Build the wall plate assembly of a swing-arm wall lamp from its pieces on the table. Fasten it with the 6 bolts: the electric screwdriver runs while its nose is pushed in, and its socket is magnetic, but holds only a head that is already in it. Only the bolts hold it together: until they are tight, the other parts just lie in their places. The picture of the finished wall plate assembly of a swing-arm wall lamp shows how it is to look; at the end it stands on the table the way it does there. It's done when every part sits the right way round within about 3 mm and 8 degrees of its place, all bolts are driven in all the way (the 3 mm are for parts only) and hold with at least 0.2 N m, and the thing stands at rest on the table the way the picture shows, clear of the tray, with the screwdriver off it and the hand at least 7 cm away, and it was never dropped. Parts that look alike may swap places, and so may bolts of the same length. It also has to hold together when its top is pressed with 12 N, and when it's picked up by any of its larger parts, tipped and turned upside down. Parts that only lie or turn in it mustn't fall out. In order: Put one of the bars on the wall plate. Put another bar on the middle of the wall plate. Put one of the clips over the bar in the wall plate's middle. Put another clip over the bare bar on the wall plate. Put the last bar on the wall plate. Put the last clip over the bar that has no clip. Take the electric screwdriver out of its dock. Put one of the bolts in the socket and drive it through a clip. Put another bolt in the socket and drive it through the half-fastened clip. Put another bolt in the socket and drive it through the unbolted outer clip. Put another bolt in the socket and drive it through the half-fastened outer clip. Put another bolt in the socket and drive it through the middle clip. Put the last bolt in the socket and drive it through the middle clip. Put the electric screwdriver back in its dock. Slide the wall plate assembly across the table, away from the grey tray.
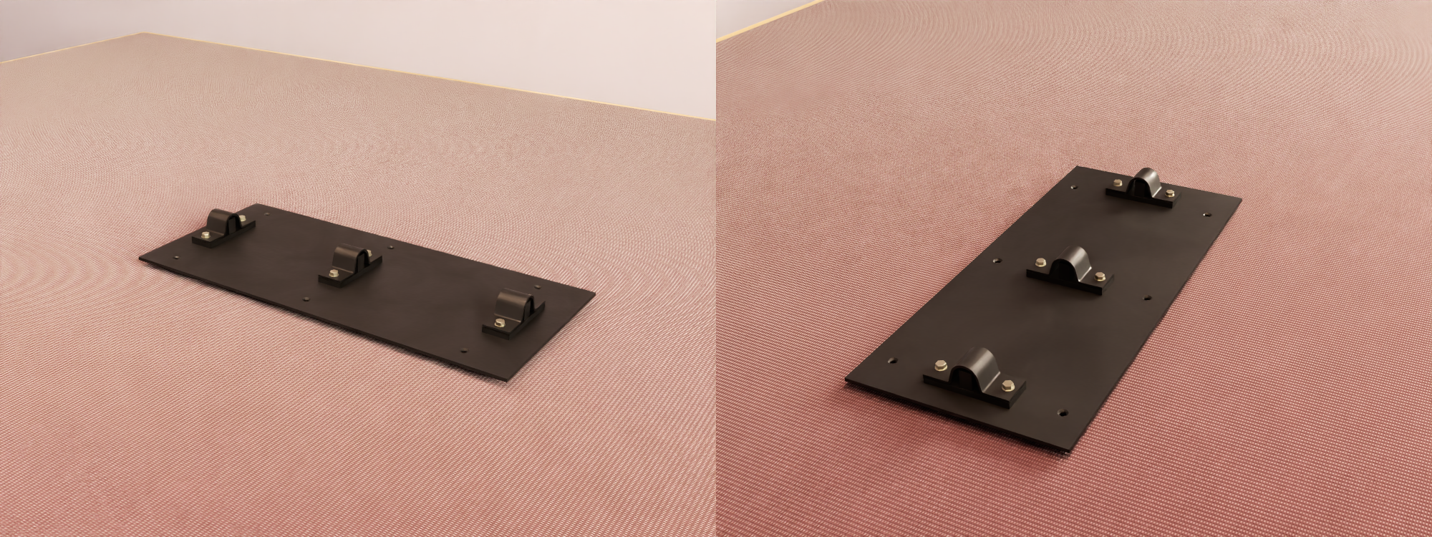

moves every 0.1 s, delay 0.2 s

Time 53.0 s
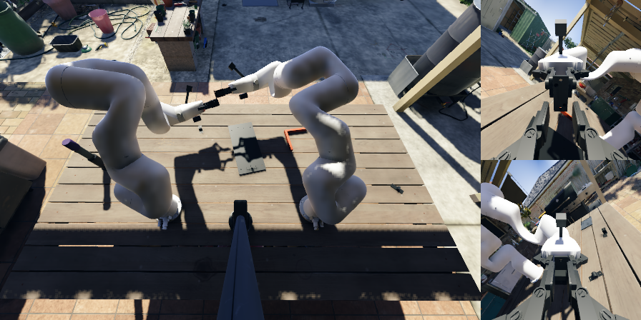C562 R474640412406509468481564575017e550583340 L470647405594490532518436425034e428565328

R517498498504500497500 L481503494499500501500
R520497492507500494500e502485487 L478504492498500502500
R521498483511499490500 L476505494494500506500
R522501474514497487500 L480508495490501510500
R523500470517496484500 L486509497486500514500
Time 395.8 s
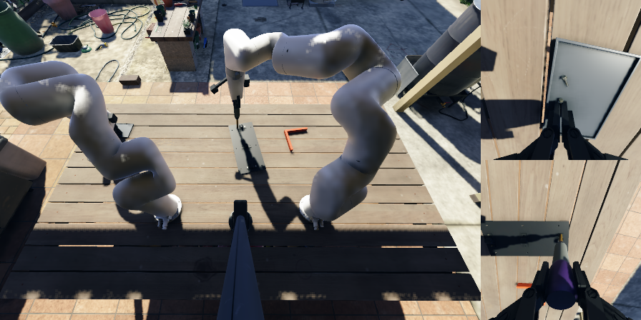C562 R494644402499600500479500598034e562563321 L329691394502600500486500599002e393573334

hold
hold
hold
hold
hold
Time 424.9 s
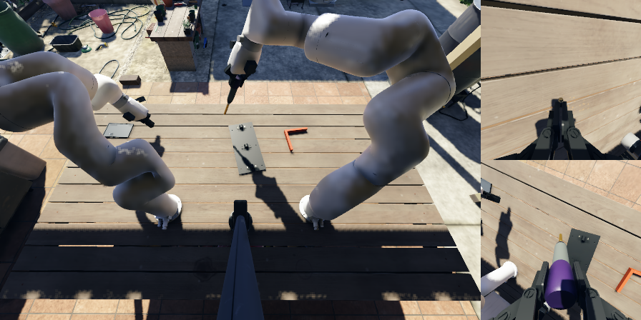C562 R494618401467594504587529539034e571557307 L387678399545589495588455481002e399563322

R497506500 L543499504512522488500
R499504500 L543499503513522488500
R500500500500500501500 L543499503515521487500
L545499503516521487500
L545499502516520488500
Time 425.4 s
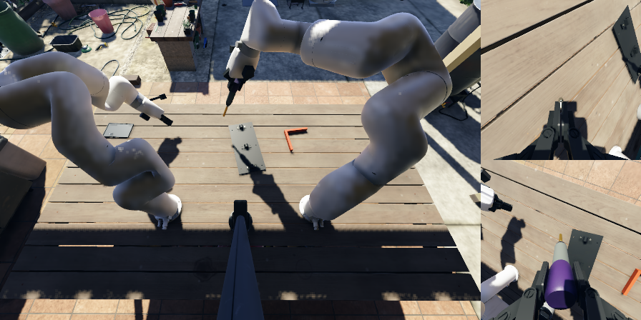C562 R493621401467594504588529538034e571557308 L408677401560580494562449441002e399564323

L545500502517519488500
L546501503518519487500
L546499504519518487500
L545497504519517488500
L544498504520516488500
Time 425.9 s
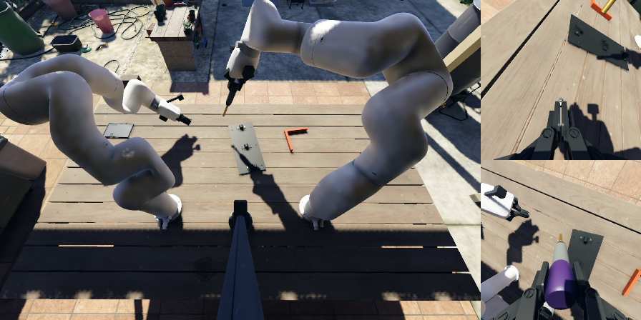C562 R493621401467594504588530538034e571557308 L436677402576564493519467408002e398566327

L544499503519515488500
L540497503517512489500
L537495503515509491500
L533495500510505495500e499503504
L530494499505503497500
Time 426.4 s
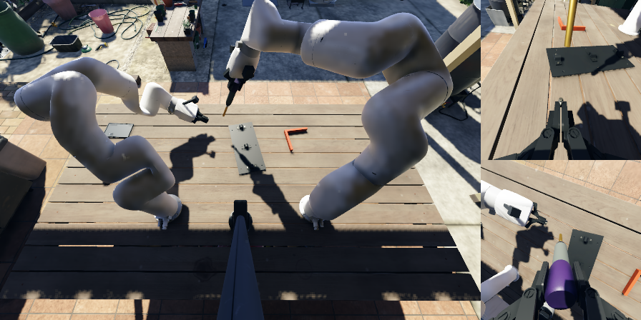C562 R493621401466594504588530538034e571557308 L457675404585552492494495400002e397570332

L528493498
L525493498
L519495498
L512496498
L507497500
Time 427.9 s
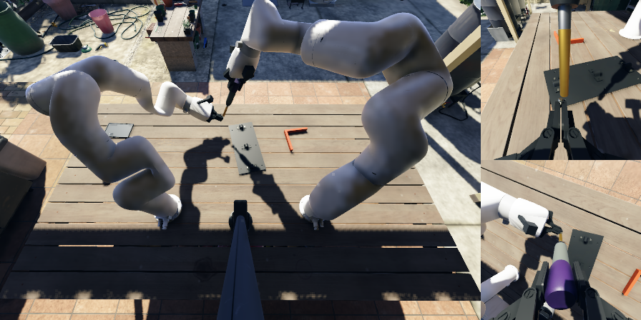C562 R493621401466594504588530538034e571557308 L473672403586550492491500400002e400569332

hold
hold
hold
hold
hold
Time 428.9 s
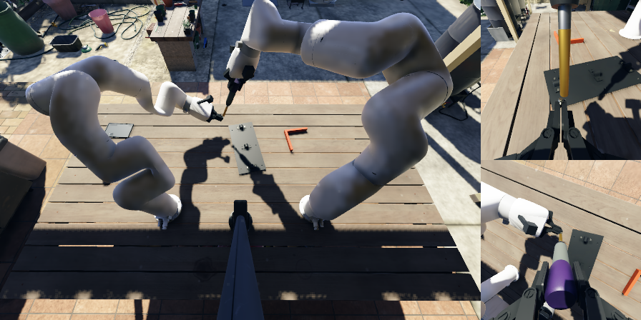C562 R493621401466594504588530538034e571557308 L473672403586550492491500400002e400569332

hold
hold
hold
hold
hold
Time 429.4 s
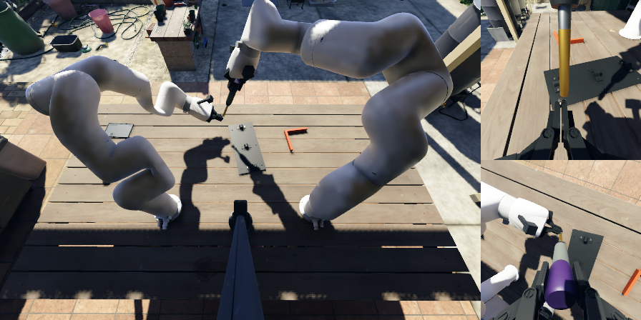C562 R493621401466594504588530538034e571557308 L473672403586550492491500400002e400569332

hold
hold
hold
hold
hold
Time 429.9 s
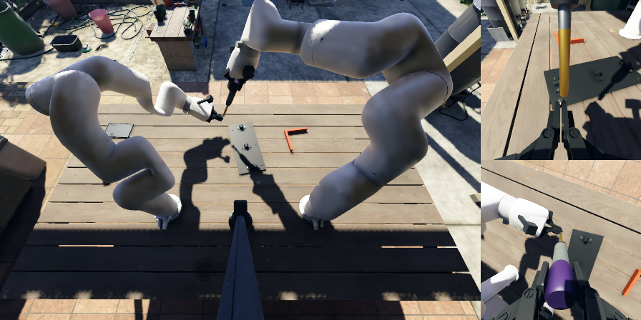C562 R493621401466594504588530538034e571557308 L473672403586550492491500400002e400569332

hold
hold
hold
hold
hold
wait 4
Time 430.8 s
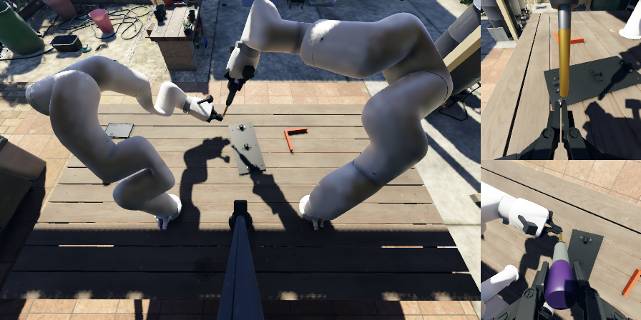C562 R493621401466594504588530538034e571557308 L473672403586550492491500400002e400569332

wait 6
L500498500
L500496499
L501495498
L501495498
L501495498
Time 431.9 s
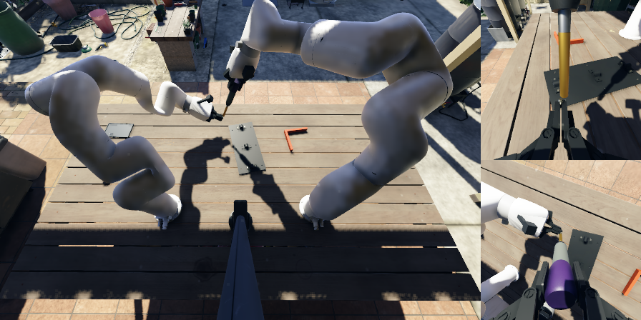C562 R493621401466594504588530538034e571557308 L473670403586550492491501400002e400568331

hold
L501498499
hold
L501499500
hold
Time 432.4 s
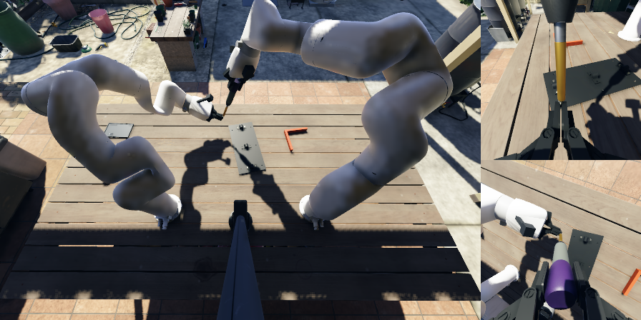C562 R493620401466594504588530538034e571557308 L473669402586550492491500400002e401567330

hold
R499500500
hold
hold
hold
hold
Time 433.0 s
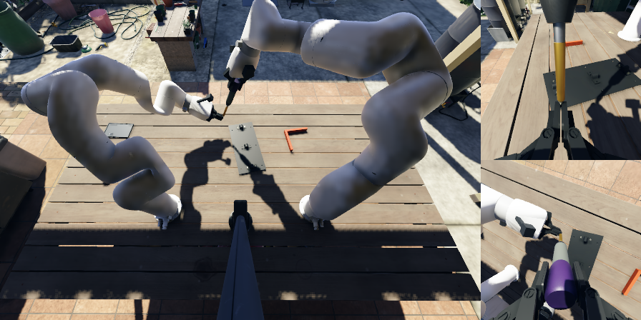C562 R493620401467594504588529538034e571557308 L473669402586550492491500400002e401567330

R500500500501498500500
R499500500503493500500
R500500500504487500500
R500500500505484500500
R499500500506484500500
R499500500506483500500
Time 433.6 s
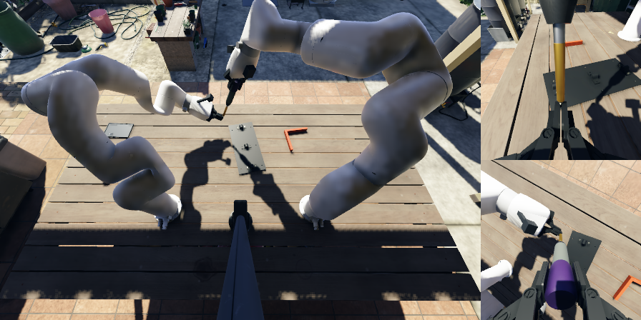C562 R493620401466594504580527554034e571557308 L473669402586550492491500400002e401567330

R500500500506483500500
R500500501506484500500
R499500500506484500500
R499500500506484500500
R500500500506483500500
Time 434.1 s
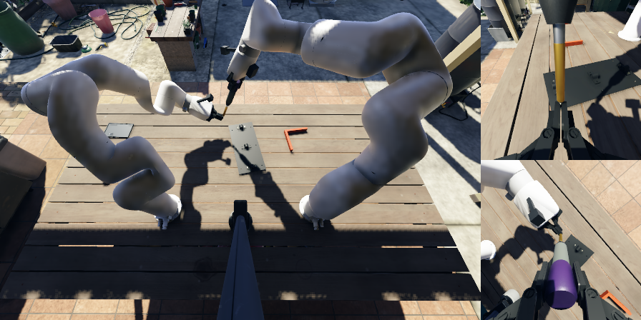C562 R493620401466594503556518581034e571557308 L473669402586550492491500400002e401567330

R499499500507483500500
R500500500506484500500
R500499500506484500500
R500498500507483500500
R500498500507483500500
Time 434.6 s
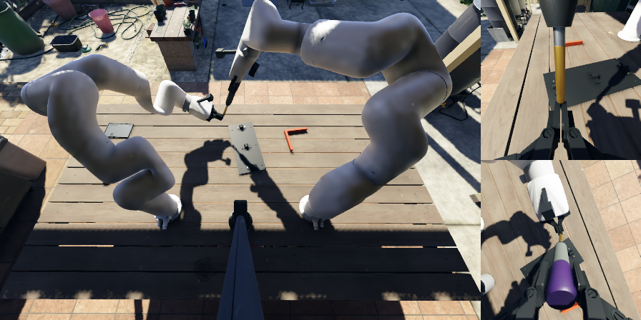C562 R493621401465594503530508595034e571557308 L473669402586550492491500400002e401567330

R500498500506484500500
R500499501506484500500
R500499500506484500500
R501499500506484500500
R501499500506485500500
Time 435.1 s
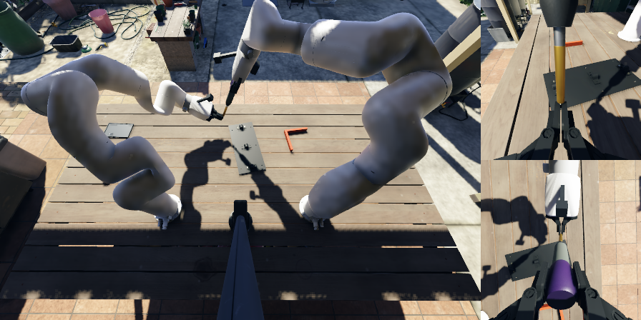C562 R493621400465594502498497600034e571557309 L473669402586550492491500400002e401567330

R500499500505489500500
R500499500503494500500
hold
hold
hold
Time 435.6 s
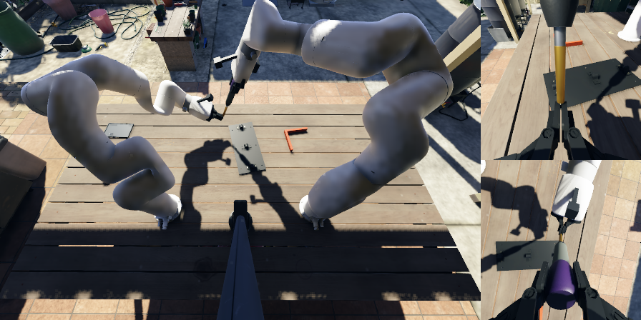C562 R493621400465594502481490598034e571557308 L473669402586550492491500400002e401567330

hold
hold
R500500500501500500500
L500501500500500500514
L500500500500500500504
L500500500
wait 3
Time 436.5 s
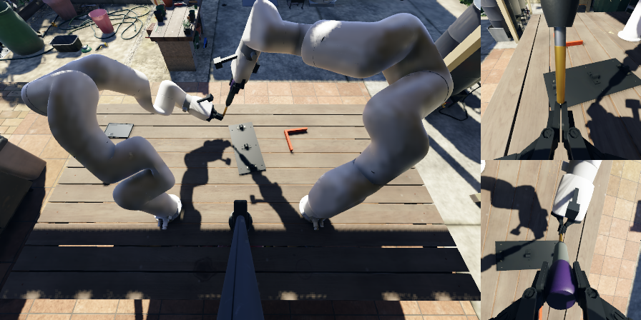C562 R493621400465594503481490598034e571557308 L473669402586550492491500400002e401567330

hold
R500499500
hold
hold
hold
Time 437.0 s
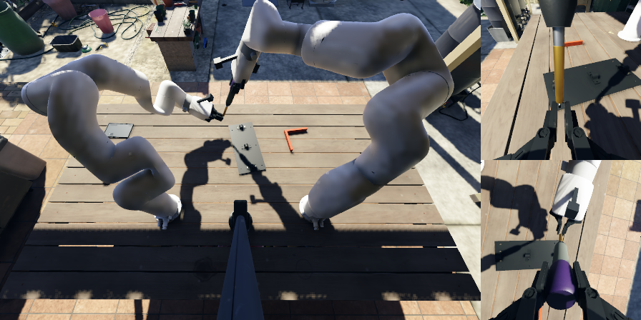C562 R493621400465594503481490598034e571557308 L473669402586550492491500400010e401567330

hold
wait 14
R500498500 L498500500
R501497500 L495501500
R501495500 L489502501
R504495497499500499500 L484502501
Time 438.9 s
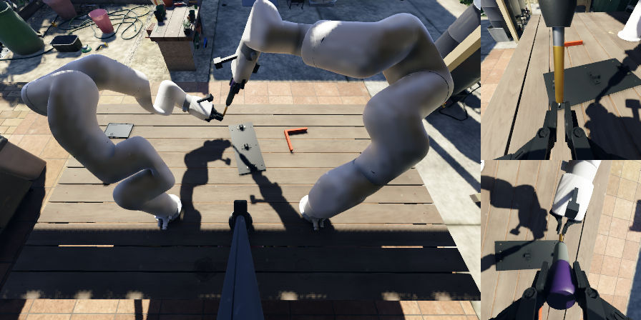C562 R493620400465594503481490598034e571557308 L472669402586550492491501400010e401567330

R507496492499500497500 L478503502500500501500
R511500485500500495500 L479504501500501503500
R515505475500500492500 L482505500500502505500
R518510469499500490500 L488506498501504507500
R521513467499500488500 L493507497501504510500
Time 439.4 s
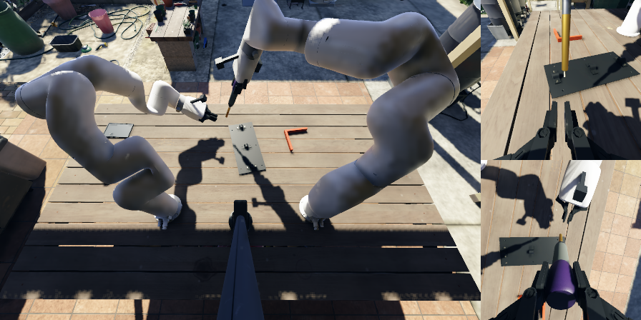C562 R497620395471596502480492598034e573555303 L463671402585552492490500400010e399567329

R522515466499500488500 L499505496501504510500
R519515466499500488500 L500504496501504509500
R516515472499500490500 L499504497501503506500
R514516479499500493500 L501502498500502503500
R509517487499500495500 L501501499500500502500
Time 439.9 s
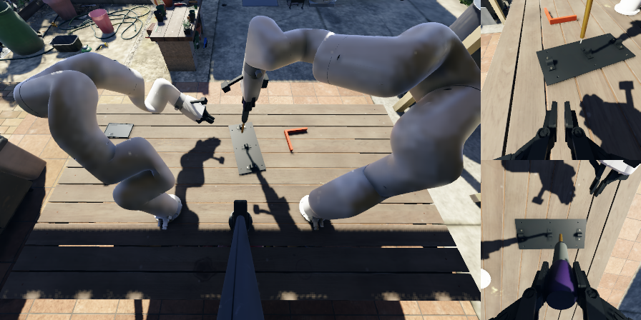C562 R508628377492600501480497598034e577554292 L460674401575565487483500401010e403565328

R504516493
R502514497
R501511500 L500500500
R500507501
R500504500
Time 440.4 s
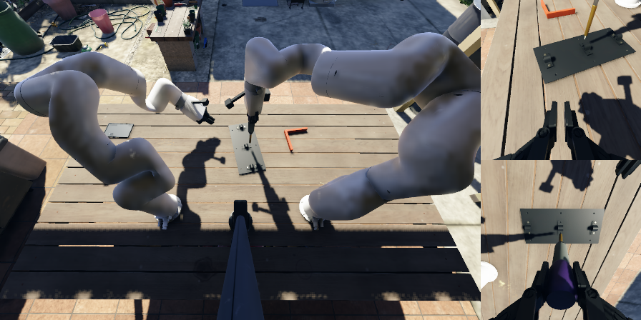C562 R511637372498600500479499598034e578554290 L461674400573567487483500402010e403565328

hold
hold
hold
hold
hold
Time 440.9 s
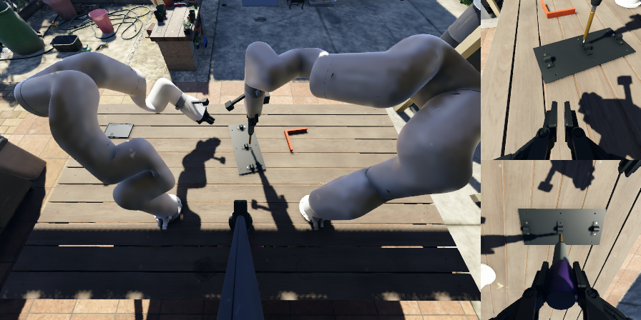C562 R511639372498600500479500598034e578554291 L461674400573567487483500402010e403565328

hold
hold
hold
hold
hold
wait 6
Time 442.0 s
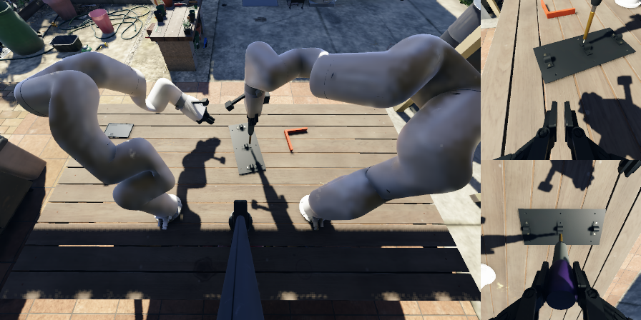C562 R511638372498600500479500598034e578554291 L461674400573567487483500402010e403565328

hold
hold
hold
hold
hold
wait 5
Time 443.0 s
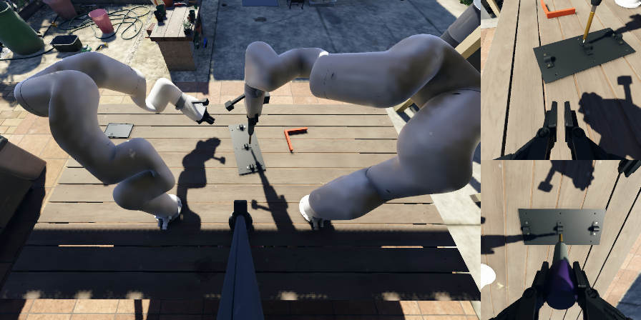C562 R511638372498600500479500598034e578554291 L461674400573567487483500402010e403565328

hold
hold
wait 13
R501500500
R501501500
R502502500
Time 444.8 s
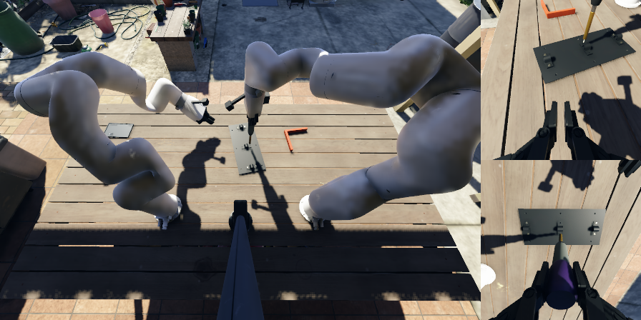C562 R511639372498600500479500598034e578554291 L461674400573567487483500402010e403565328

R502502500
R501502500
R500502500
R500502500
R500502500
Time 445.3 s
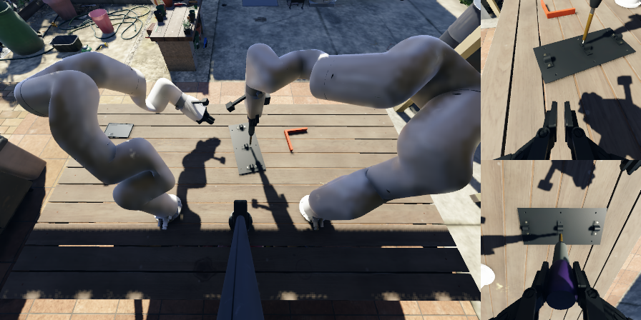C562 R512640372498600500480499598034e578554291 L461674400573567487483500402010e403565328

R500501500
R500501500
hold
hold
R500499500
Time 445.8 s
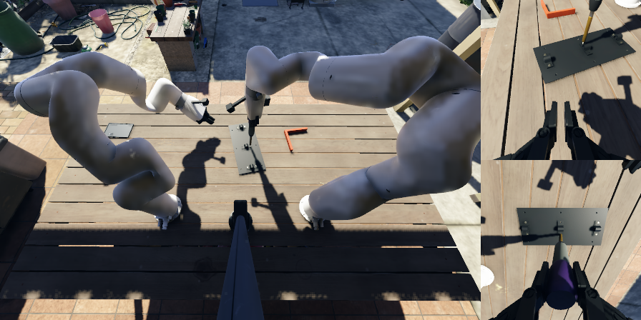C562 R512641372498600500479500598034e578554291 L461674400573567487483500402010e403565328

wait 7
L501500500
R500500500 L505501499
L513502497
R500501500 L526504495
R500502500 L536506494
R500504499 L541508493
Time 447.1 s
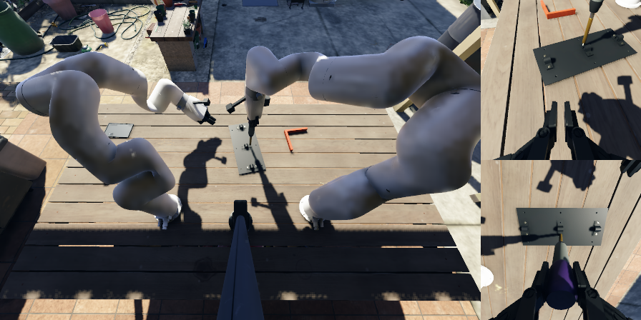C562 R512642372498600500479500598034e578554291 L465675400573567487483500402010e405565329

R500505499 L543508493500500500500
R501507499 L544507492
R502507498 L541507492
R502507498 L535508494
L530510494
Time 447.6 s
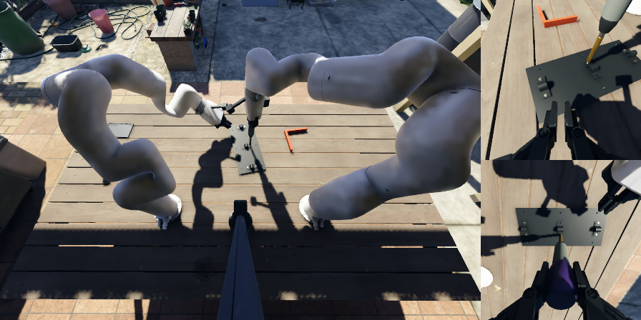C562 R512643372498600500479499598034e577554291 L488679396573567486482499402010e410569335

R501506499 L523512496
L517512496
L513511498
R502506499 L509509499
L504507499
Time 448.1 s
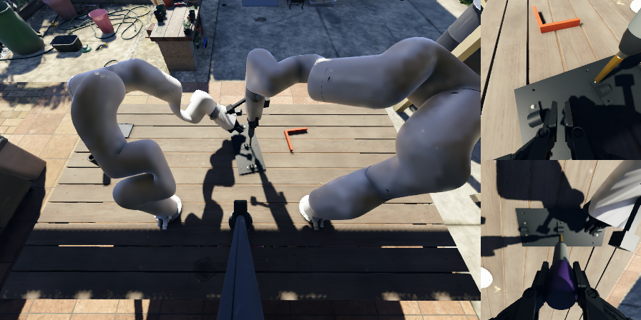C562 R512643372498600500479500598034e577554291 L501685393573567486482499402010e413574341

L501504500
L500502500
L499501500
R501506499 L499502500
hold
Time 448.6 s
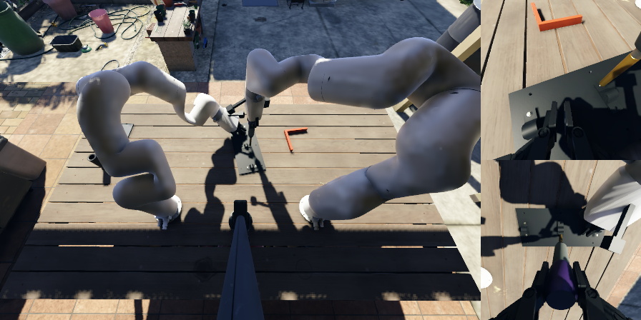C562 R512643372498600500479499598034e577554291 L503688393573567487482500402010e413575342

L500502500
R502506499 L500502500
L500504499
L499505499
L499506498
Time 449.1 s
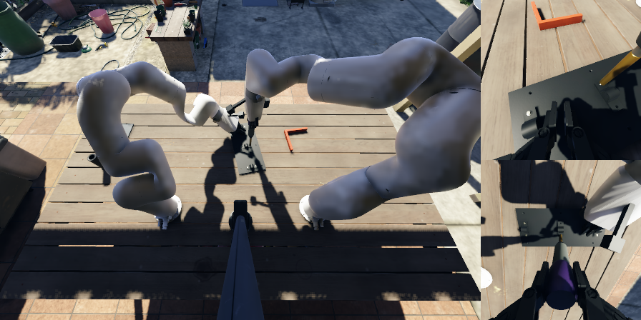C562 R512644372498600500479499598034e577554291 L502688393573567487482500402010e413575343

L499507497
hold
R501506499
hold
R501506499
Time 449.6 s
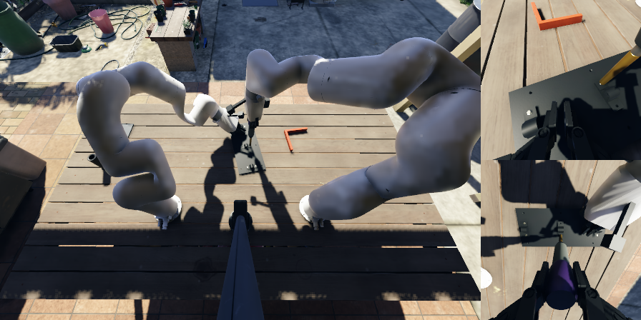C562 R512644372498600500479499598034e577554292 L502688393573567487482500402010e413575343

hold
hold
R502506500
hold
R502506499
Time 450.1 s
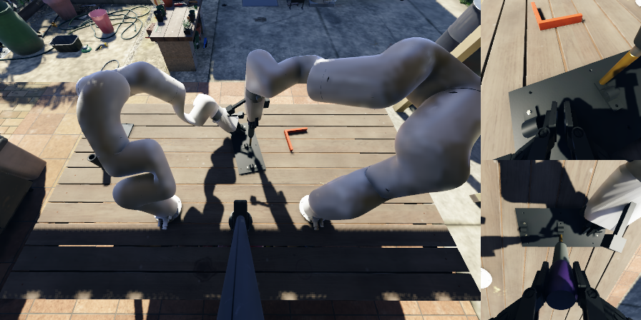C562 R512644372498600500479499598034e577554292 L502688393573567487482500402010e413575343

hold
R501507499
hold
hold
R502506498
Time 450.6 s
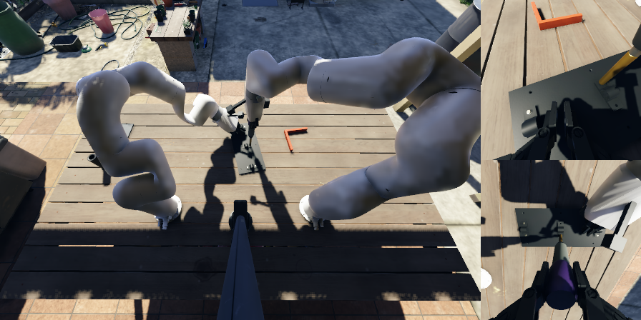C562 R512644373498600500479500598034e577554292 L502688393573567487482500402010e413575343

hold
hold
R501506499
hold
hold
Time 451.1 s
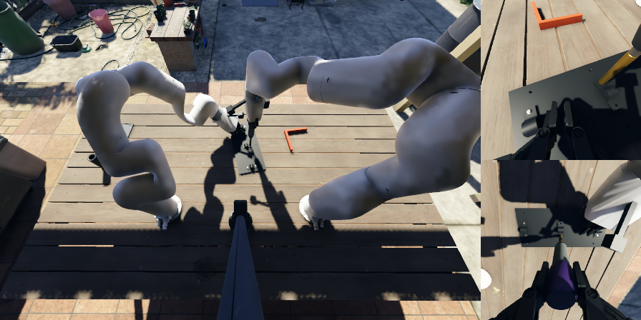C562 R512644372498600500479499598034e577554292 L502688393573567487482500402010e413575343

hold
R502507499
hold
hold
hold
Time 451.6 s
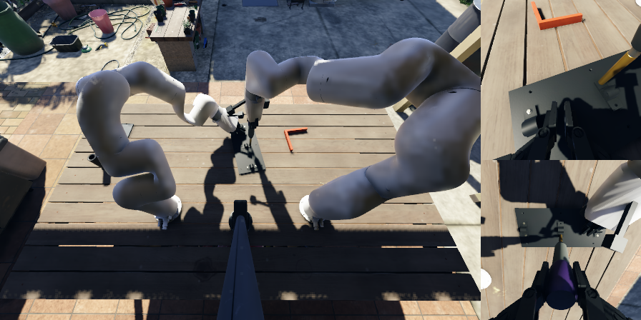C562 R512645372498600500479499598034e577554292 L502688393573567487482500402010e413575343

hold
hold
hold
hold
hold
